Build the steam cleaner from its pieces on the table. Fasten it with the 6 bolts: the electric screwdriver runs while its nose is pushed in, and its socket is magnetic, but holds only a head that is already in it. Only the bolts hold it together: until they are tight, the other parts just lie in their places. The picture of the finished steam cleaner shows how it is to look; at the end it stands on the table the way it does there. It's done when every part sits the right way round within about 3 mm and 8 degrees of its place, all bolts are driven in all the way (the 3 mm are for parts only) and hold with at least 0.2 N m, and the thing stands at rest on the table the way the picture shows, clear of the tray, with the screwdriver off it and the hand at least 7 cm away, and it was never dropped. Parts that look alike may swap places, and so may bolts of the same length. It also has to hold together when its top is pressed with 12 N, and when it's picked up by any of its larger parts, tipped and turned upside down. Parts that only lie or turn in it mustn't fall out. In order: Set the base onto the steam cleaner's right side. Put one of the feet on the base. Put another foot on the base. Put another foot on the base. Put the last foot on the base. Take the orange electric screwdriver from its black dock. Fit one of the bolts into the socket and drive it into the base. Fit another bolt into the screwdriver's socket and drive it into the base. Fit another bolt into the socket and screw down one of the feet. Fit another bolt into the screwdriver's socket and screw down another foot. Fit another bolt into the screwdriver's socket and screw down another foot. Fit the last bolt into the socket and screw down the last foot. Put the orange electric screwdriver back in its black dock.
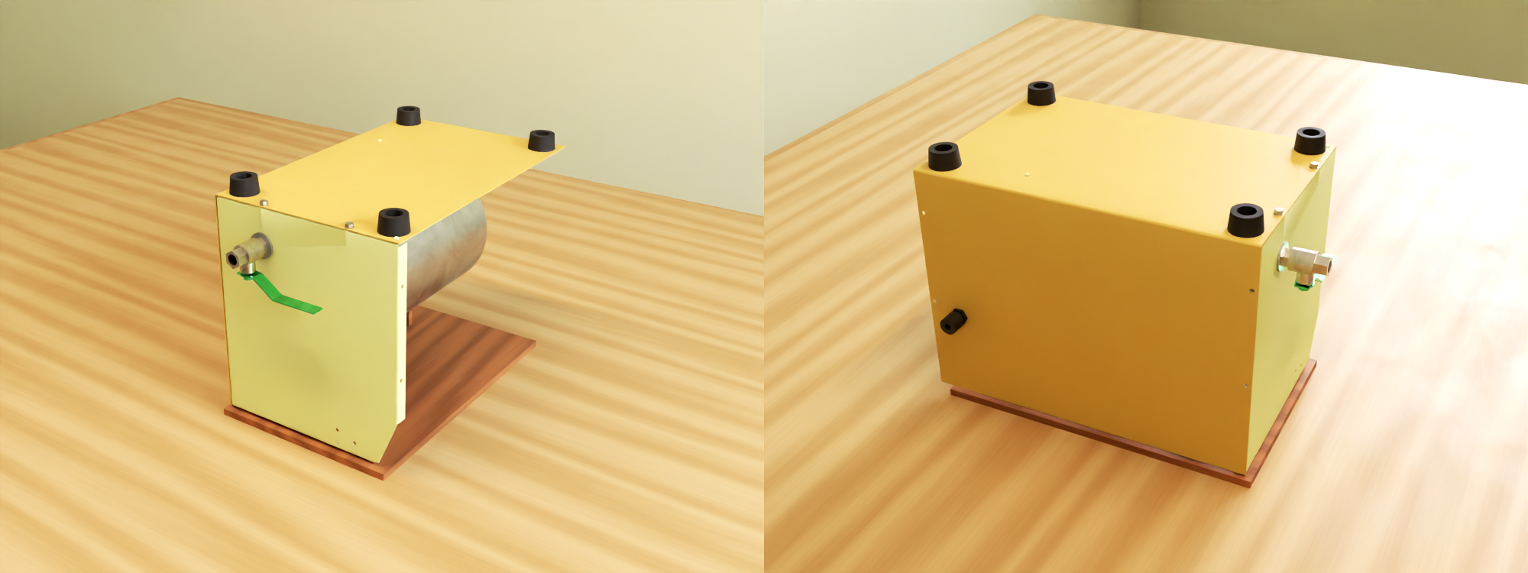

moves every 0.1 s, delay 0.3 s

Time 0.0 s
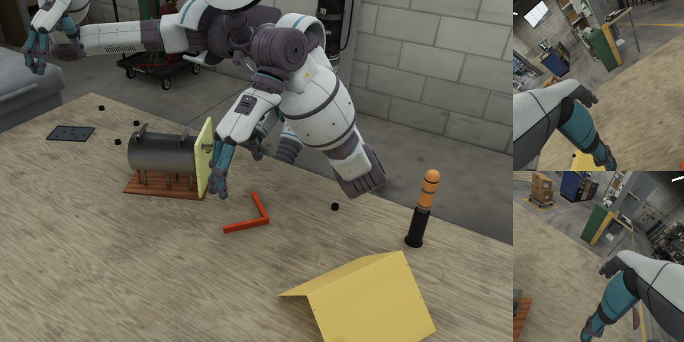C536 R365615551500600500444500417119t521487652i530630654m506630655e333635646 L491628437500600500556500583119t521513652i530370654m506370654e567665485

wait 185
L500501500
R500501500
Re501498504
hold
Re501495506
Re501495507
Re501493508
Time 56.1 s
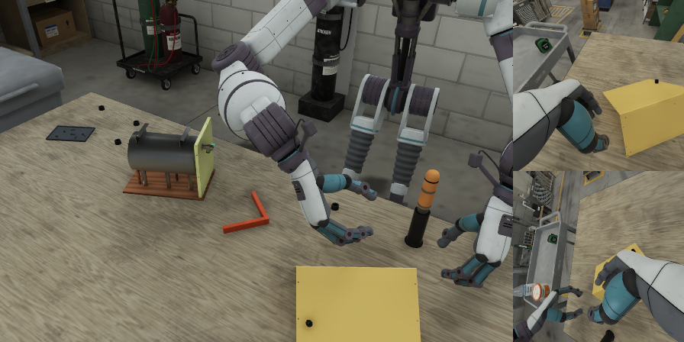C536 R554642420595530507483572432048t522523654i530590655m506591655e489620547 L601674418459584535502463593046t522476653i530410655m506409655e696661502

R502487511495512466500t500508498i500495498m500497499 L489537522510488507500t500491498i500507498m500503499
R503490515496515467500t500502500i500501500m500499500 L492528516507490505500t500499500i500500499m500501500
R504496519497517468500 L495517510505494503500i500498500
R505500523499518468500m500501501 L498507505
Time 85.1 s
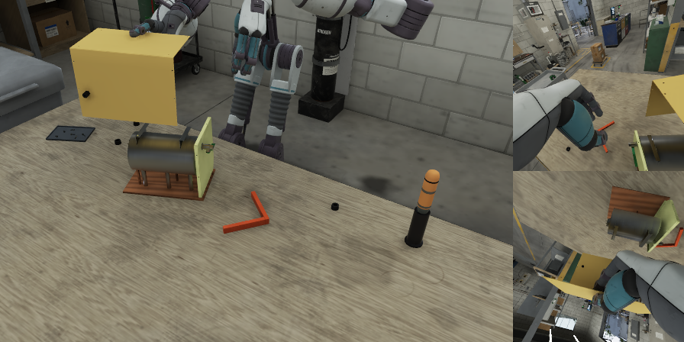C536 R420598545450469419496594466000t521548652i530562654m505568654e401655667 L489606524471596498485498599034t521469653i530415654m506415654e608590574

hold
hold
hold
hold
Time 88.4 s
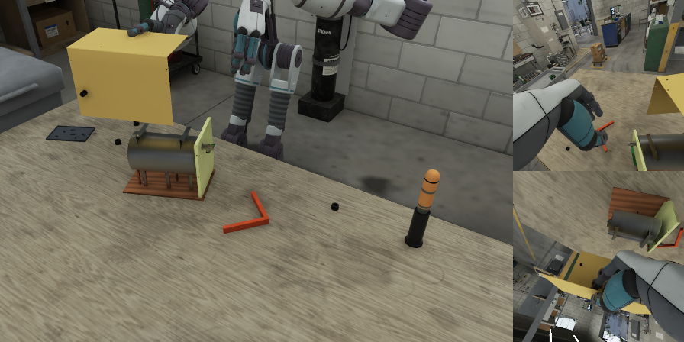C536 R420598546450469419496594466000t525548653i535562654m505569654e400655667 L488606524471596498485498599034t521469653i530415654m506415654e608590574

Ri501483492
Ri503484493
Ri500482491
Rt504529488i496480490
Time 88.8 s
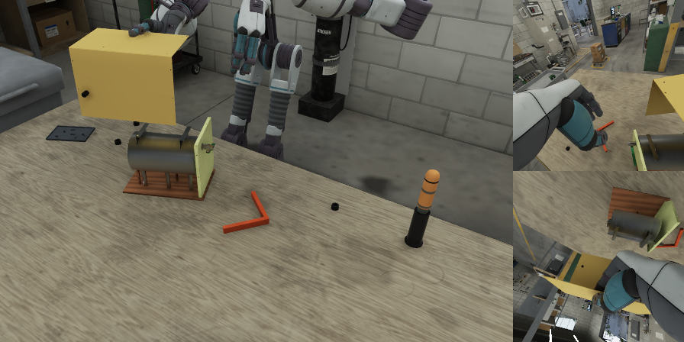C536 R420598546450469419496594466000t521548652i526563654m505568653e400655667 L488606524471596498485498599034t521469653i530415654m506415654e608590574

Ri497481490
Ri500482492
hold
Rt505529487i496480490
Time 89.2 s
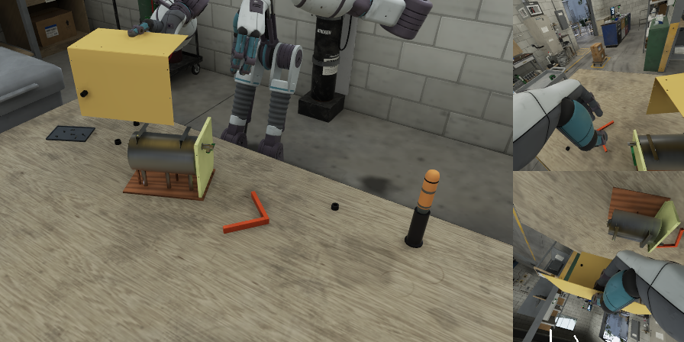C536 R420598546450469419496594466000t522548652i529563654m505568654e400655667 L488606524471596498485498599034t521469653i530415654m506415654e608590574

Rt504529487i494480489
hold
Ri497481491
Ri499482492
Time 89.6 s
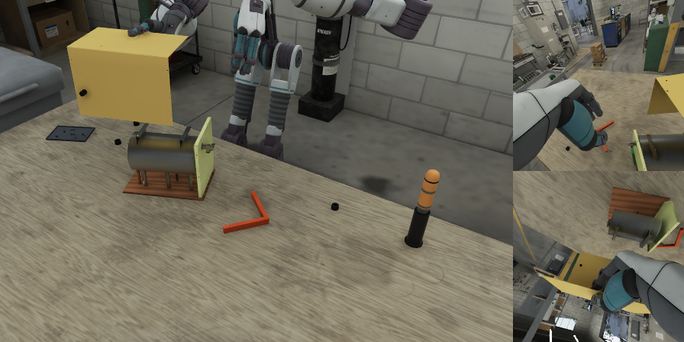C536 R420598546450469419496594466000t524548653i534562654m506568654e400655667 L488606524471596498485498599034t521469653i530415654m506415654e608590574

hold
Ri501483492
Ri503484493
Ri500482492
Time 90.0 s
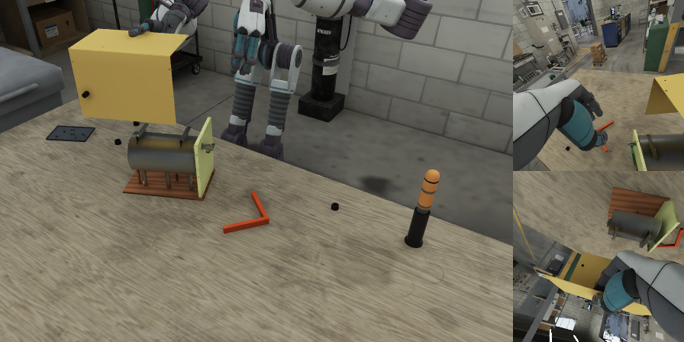C536 R420598546450469419496594466000t521548652i527563654m505568654e400655667 L488606524471596498485498599034t521469653i530415654m506415654e608590574

Ri496480490
hold
hold
Ri499482491
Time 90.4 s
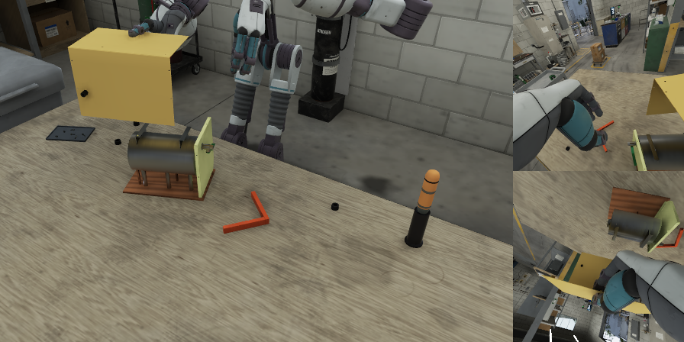C536 R420598546450469419496594466000t522548652i533562654m506568654e400655667 L488606524471596498485498599034t521469653i530415654m506415654e608590574

Ri500482492
Ri501483492
Ri504485494
Ri501483493
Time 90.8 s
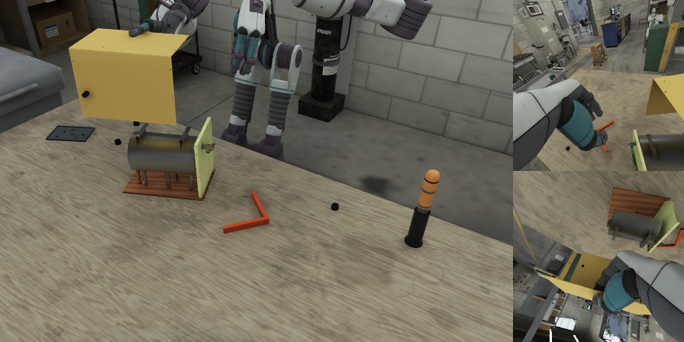C536 R420598546450469419496594466000t521549652i528563654m505568654e400655667 L488606524471596498485498599034t521469653i530415654m506415654e608590574

Ri496480490
R501500500i498481491 L500501501
R504507497i501483492e493496500 L497510501
R506516495499500499500i499482492e488493500 L494520501
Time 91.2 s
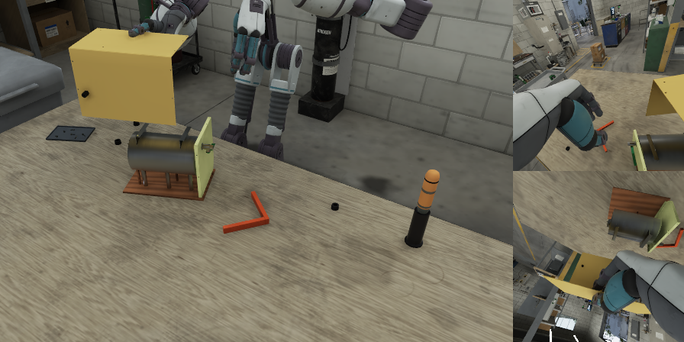C536 R420598546450469419496594466000t521549652i530563654m506568654e400655667 L488606524471596498485498599034t521469653i530415654m506415654e608590574

R507526492500500498500i497481491 L489531501
R508532492500500497500i495480490 L486538502
R505536495 L486542502
R502536500i497482490e509517520 L488542502e493516502
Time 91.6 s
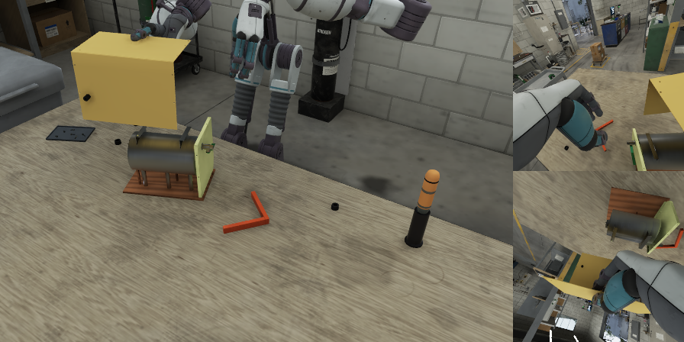C536 R421602545449469419497594466000t522548652i533562654m506568654e398654667 L487611524471596498485497599034t521469653i530415654m506415654e607592574

R498536502t507529487i498482491e509518523 L487543504
R497538503i497481491 L487541504499499500500
R497537502i498482492 L490533503
R497535502i502484493 L492522502
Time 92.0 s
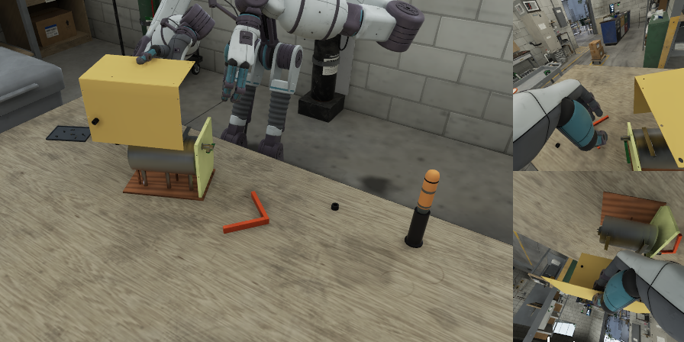C536 R423617542448472419499595468000t521548652i532562654m505568654e401659672 L481628525471596498485497599034t521469653i530415654m506415654e604600575

R499532502i499482491 L496511501
R501532503i496480490
R501530504i497482491
R500528504i500483492
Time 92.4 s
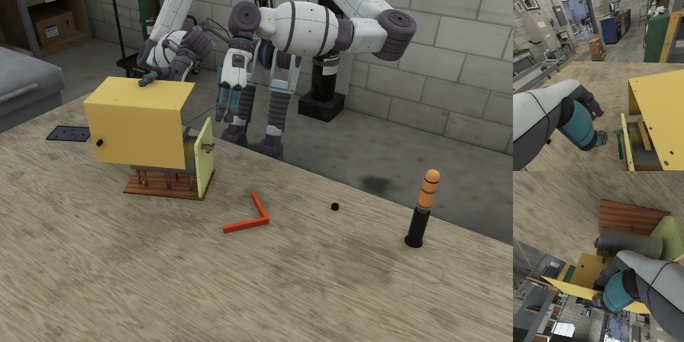C536 R422634543448472419499595468000t522548652i533562654m506568654e402664681 L476643526471596497484498599034t521469653i530415654m506415654e601607575

R499521502i499482491
R499514501i495480490
R500505500i497481491
Ri500484492
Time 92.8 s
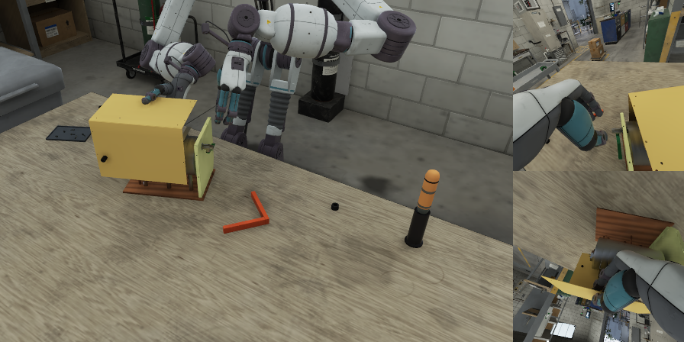C536 R422648544448472419499595468000t522548652i533562654m506568654e403667687 L476644526471596497484498599034t521469653i530415654m506415654e601607576

Ri499482491
Ri500484492
Ri501484493
hold
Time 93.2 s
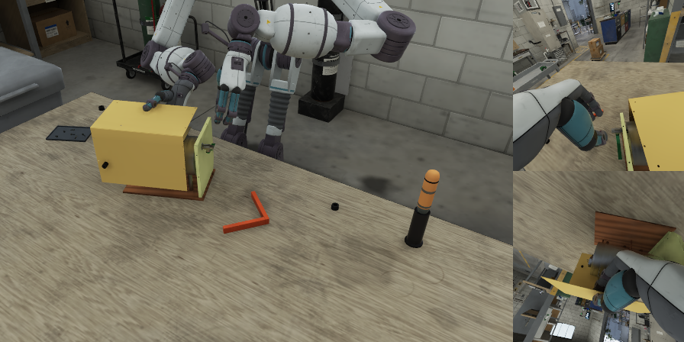C536 R422652544448472419499595468000t521548652i528562654m505568654e403668689 L476644526471596497484498599034t521469653i530415654m506415654e601607576

Ri503485494
Ri501483493
hold
hold
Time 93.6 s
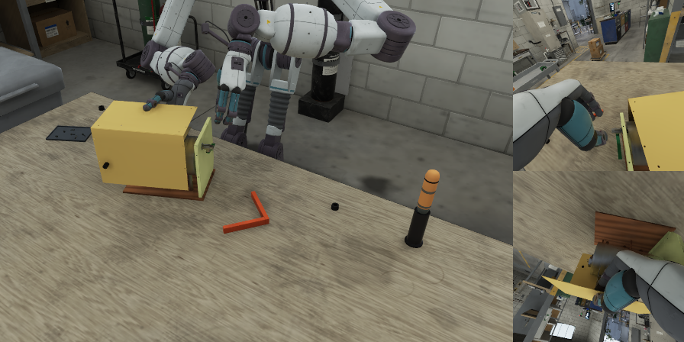C536 R422652544448472419499595468000t521549652i527563654m505568654e403668689 L476644526471596497484498599034t521469653i530415654m506415654e601607576

Ri503485493
hold
Ri503484493
Ri501483493
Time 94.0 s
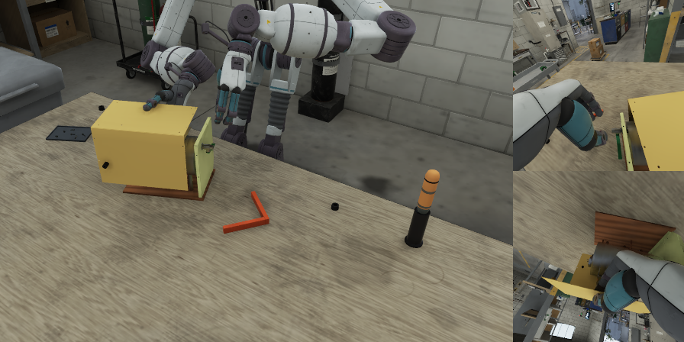C536 R422652544448472419499595468000t520548652i525563654m505568654e403668689 L476644526471596497484498599034t521469653i530415654m506415654e601607576

Ri500482492
Rt506528488
Ri501483492
R502499501i499482492
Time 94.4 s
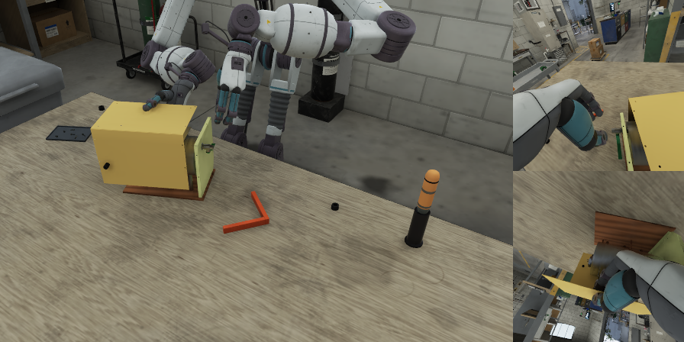C536 R422652544448472419499595468000t522549652i529563654m506568654e403668689 L476644526471596497484498599034t521469653i530415654m506415654e601607576

R505501501
R508504502498501500500
R512507504498502500500i497481491
R514509505498502500500
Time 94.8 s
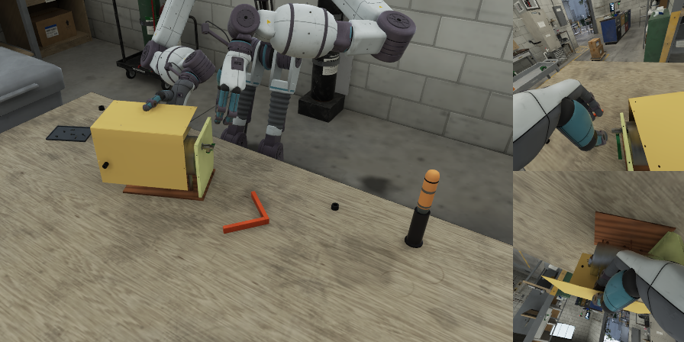C536 R422652544448472419499595468000t522549652i530563654m506568654e403668689 L476644526471596497484498599034t521469653i530415654m506415654e601607576

R513510504498502500500i498482491
R511508504i500483492
R508507504i501484493
R505506504i500483492
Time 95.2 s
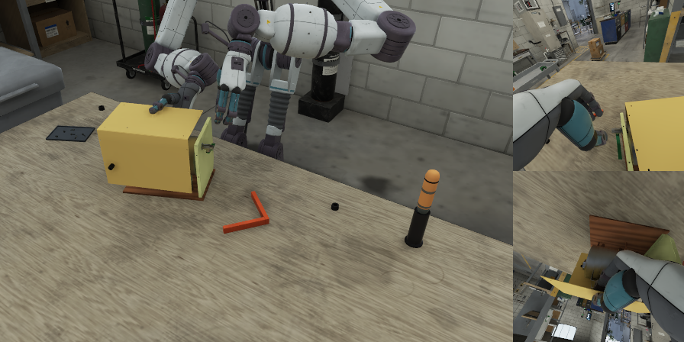C536 R427655546447472420499595468000t522548652i529563654m505568654e407670689 L476644526471596497484498599034t521469653i530415654m506415654e601607576

R503504503i499482491
R502501502i504485494
hold
Ri502483493m501485493
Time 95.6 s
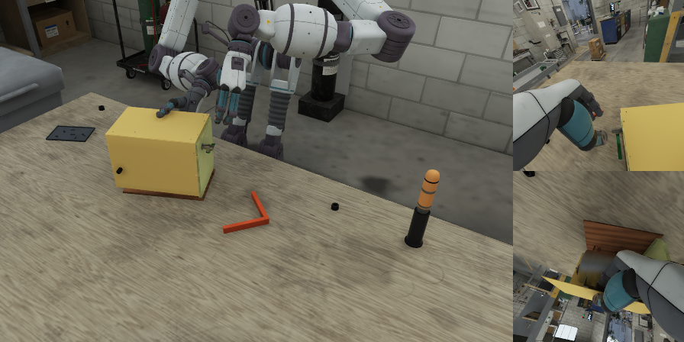C536 R431660547446472421499595468000t520548652i525563654m505568654e411672691 L476644526471596497484498599034t521469653i530415654m506415654e601607576

Rt505528488i498481491
Ri496480490
Ri496481491m502484492
Ri499483492
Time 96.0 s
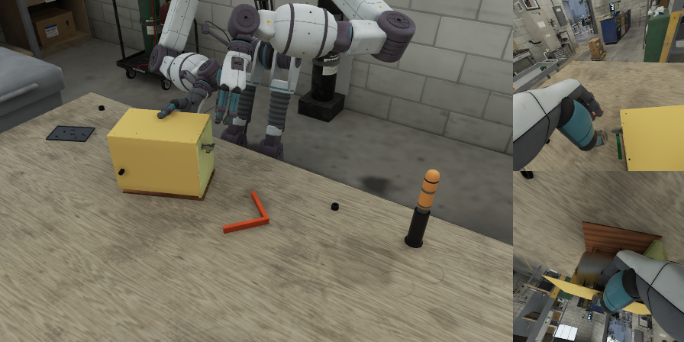C536 R431660548446472421499595468000t522548652i533562654m505568654e411672691 L476644526471596497484498599034t521469653i530415654m506415654e601607576

Ri498482491
Rm501484492
hold
Rt505529487i495481490m501485492
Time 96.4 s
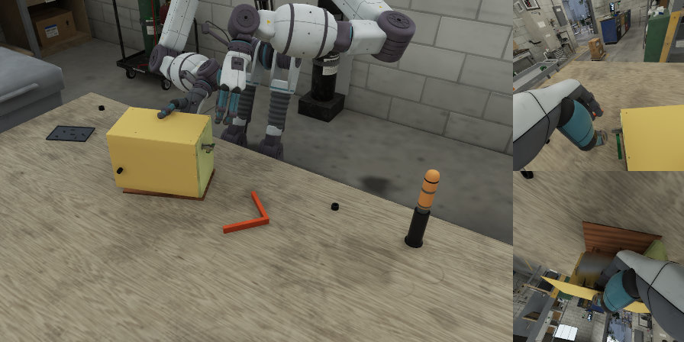C536 R431660548446472421499595468000t521548652i530562654m506569654e411672691 L476644526471596497484498599034t521469653i530415654m506415654e601607576

Ri494481490
Ri496481491
Rt508529488i499484493
hold
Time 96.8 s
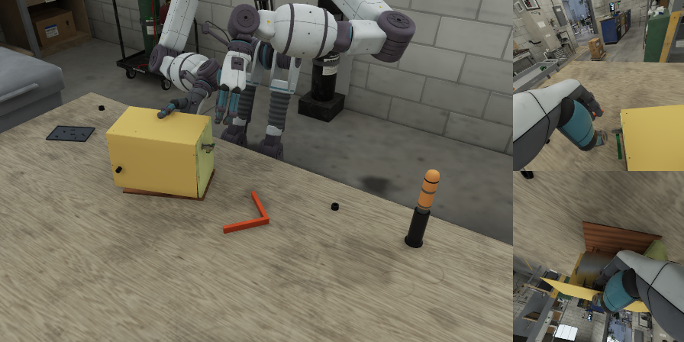C536 R431660548446472421499595468000t521548652i533561654m505568654e411672691 L476644526471596497484498599034t521469653i530415654m506415654e601607576

Ri502485493
hold
Rt509529487i501484493
Ri498482491
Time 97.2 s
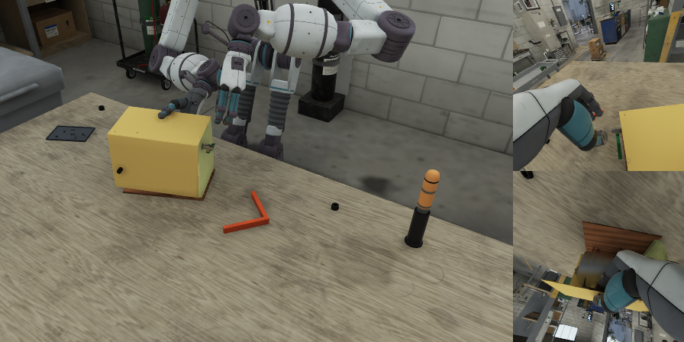C536 R431660548446472421498595468000t519548652i526562654m506568654e411672691 L476644526471596497484498599034t521469653i530415654m506415654e601607576

R500499501
R500501503497500497500i499482492
R500503504498500495500i501485493
R500503503498500497500i503486494
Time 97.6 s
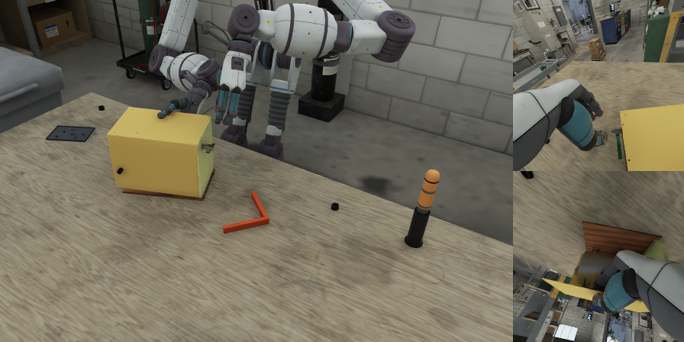C536 R431660548446472421498595468000t521549652i530562654m506569654e411672691 L476644526471596497484498599034t521469653i530415654m506415654e601607576

hold
Ri502485494
R500499500i501484493
Ri500483492
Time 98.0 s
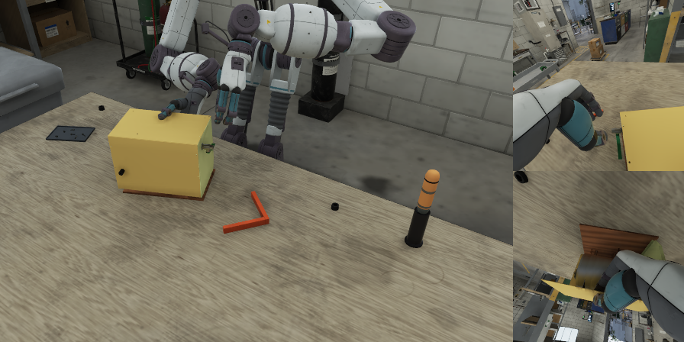C536 R431661549444474421503595468000t519549652i527563654m506569654e411673692 L476644526471596497484498599034t521469653i530415654m506415654e601607576

Ri498482492
Ri495481491
hold
Ri501484493
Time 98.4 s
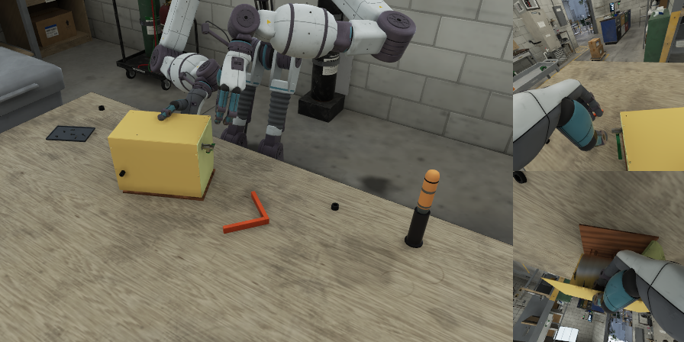C536 R431662549444474421503595467000t521549652i534562654m506568654e411673692 L476644526471596497484498599034t521469653i530415654m506415654e601607576

R500499501t510529488
R500500501i499483492
R498501500t508529487i496481490
Rt508529487i494481490
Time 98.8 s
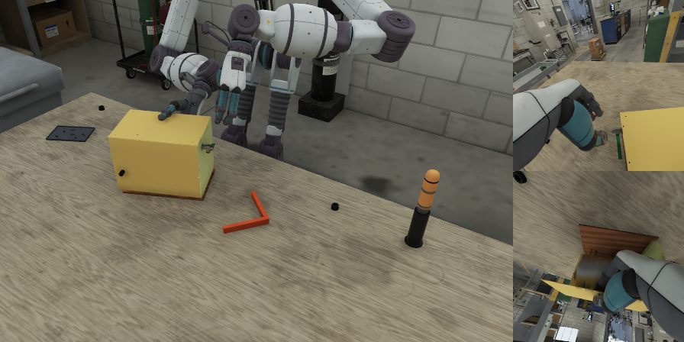C536 R431662549444474421503595467000t520549652i530562654m506569654e411673692 L476644526471596497484498599034t521469653i530415654m506415654e601607576

R499500499i496482491
R501499500t510529487i498483492
R502500501i499484492
R501500501i498483492
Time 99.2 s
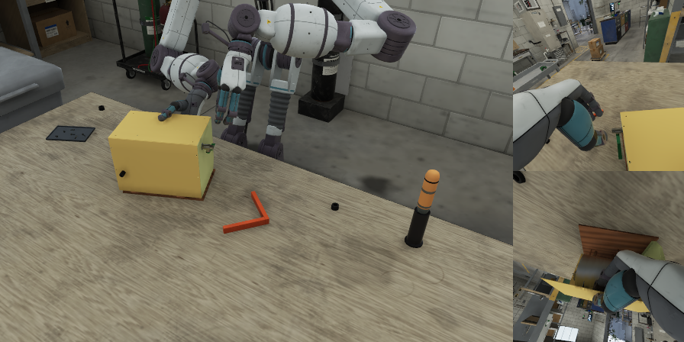C536 R431663549444474421503594467000t520548652i530562654m506568654e411673693 L476644526471596497484498599034t521469653i530415654m506415654e601607576

R500500503i495481490
R499500503i500485493
R498499502i503488495
R497499501t510530487i502486494
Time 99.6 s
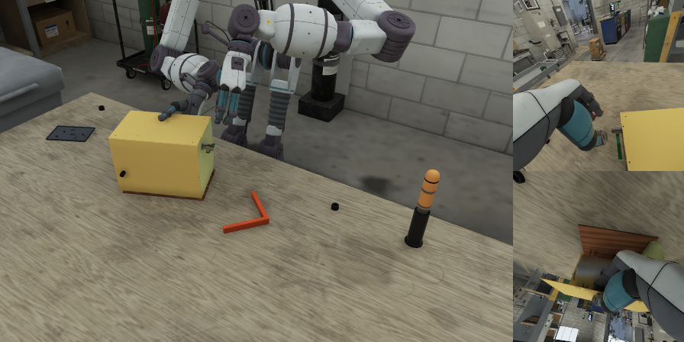C536 R431663549444474421503594467000t521548652i529562654m506568654e411673693 L476644526471596497484498599034t521469653i530415654m506415654e601607576

R497500500
R498500499i500484493
R499500498i499484492
R500499499i498484492
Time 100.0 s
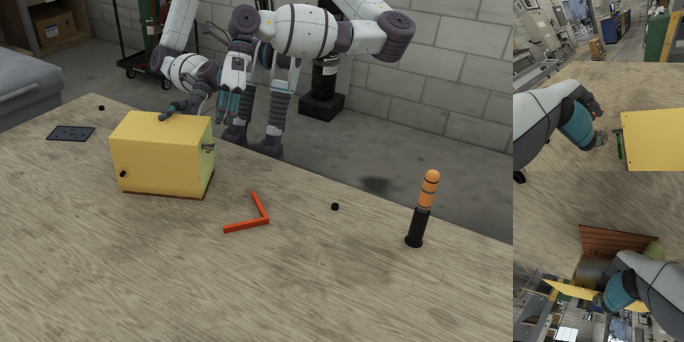C536 R431663549445474421503595467000t521548652i529562654m506568654e411673693 L477644526471596497484498599034t521469653i530415654m506415654e601607576

R501499499i495482491
R501500500i493481490
R501500502i495482491
R502499503i498484492
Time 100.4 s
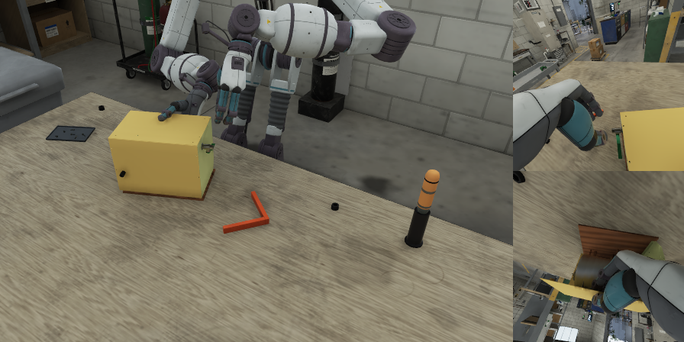C536 R431663548444474421503595467000t522548652i536560653m506568654e412673692 L476644526471596497484498599034t521469653i530415654m506415654e601607576

R501499503t510530486i499485493
R501500504i501487494
R500499504i503488495
R499500502i502487495
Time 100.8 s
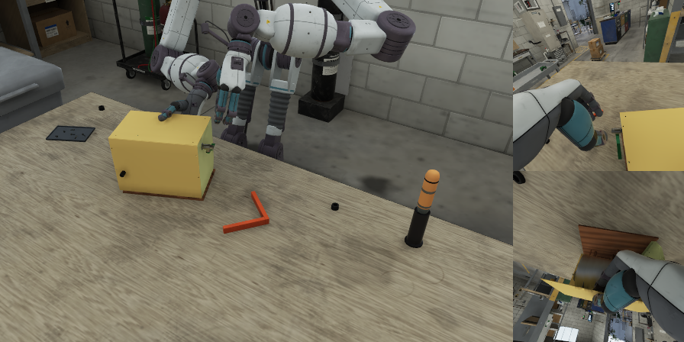C536 R431663549444474421503595467000t521548652i528562653m506568654e412673693 L476644526471596497484498599034t521469653i530415654m506415654e600607576

R499500500t510530487i501486494
Ri500485493
R499499501i499485493
hold
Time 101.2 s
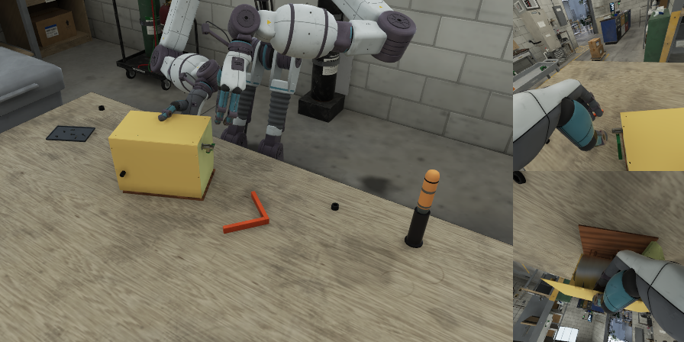C536 R431663549444474421503595467000t521548652i529562654m506568654e411673693 L476644526471596497484498599034t521469653i530415654m506415654e601607576

Ri500486494
hold
hold
hold
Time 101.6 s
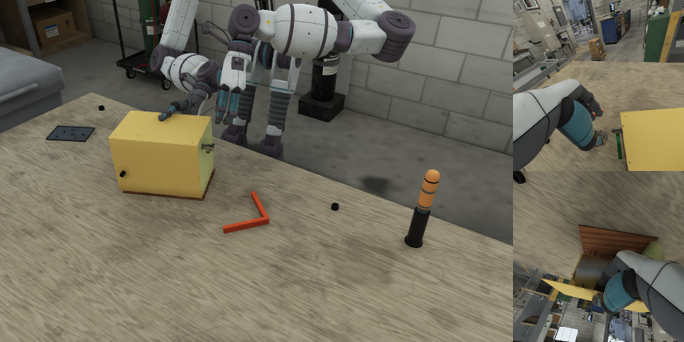C536 R431663549444474421503595468000t521548652i528562654m506568654e411673693 L476644526471596497484498599034t521469653i530415654m506415654e601607576

hold
hold
hold
hold
hold
hold
hold
hold
Rt509530487
hold
hold
hold
hold
hold
hold
hold
hold
hold
hold
hold
Rt508530487
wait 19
R499500501500500500500t506522492i501490496m501489495
Rt502506498i501497499m500497499
Rt500499500i500501500m500501500
hold
Rt501500500i499501500m500501500
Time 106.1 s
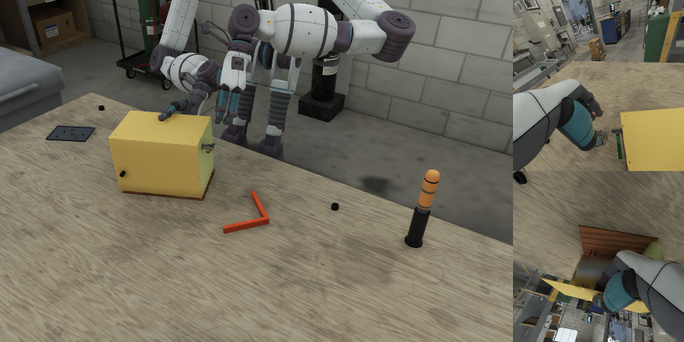C536 R431663549445475420503595469000t521548652i528562654m506567654e411673692 L476643526471596497484498599034t521469653i530415654m506415654e601607576

Rt501500500i499501500m500501500
Rt501497500i499503500m500504500
Rt501492500i500511500m500508500
Rt501491500i502515500m500508500
R500501500t500495500i502510500m500508501
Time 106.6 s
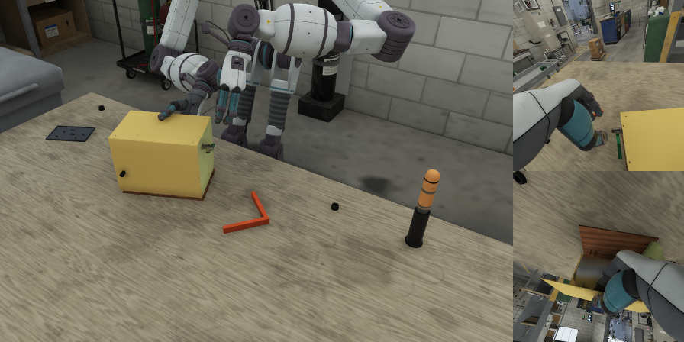C536 R431663549444475421503595468001t520546653i527565654m506570654e411673693 L476644526471596497484498599034t521469653i530415654m506415654e601607576

Rt500499501i502504501m500508502
Rm500508502
R501502500t500501500i501499500m499509502 L500500499
R502502505m499509503
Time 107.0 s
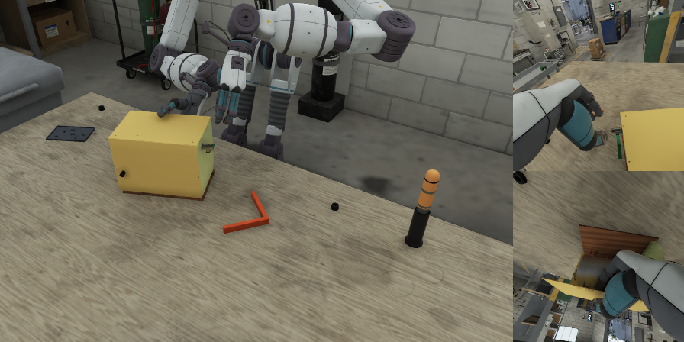C536 R431662549445474421503594467018t521537653i528578654m506573653e411673693 L476643526471596497484498599034t521469653i530415654m506415654e601607576

R504503511m499510503
R506502516
R508500519m500500501
R509500522m500495499
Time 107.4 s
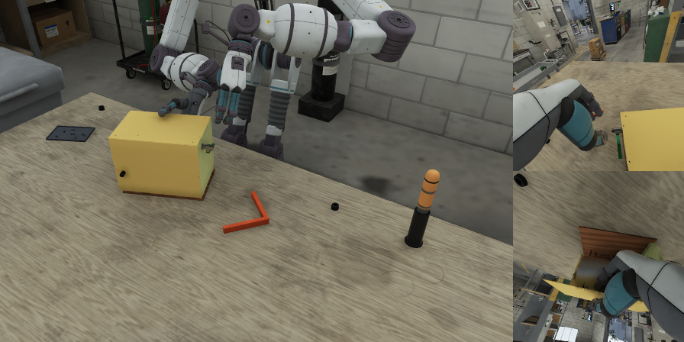C536 R431663551445475421503595468020t521538653i530577654m506580654e411673694 L476644526471596497484498599034t521469653i530415654m506415654e601607576

R509501523m501494499
R509501523
R508501522
R506500517
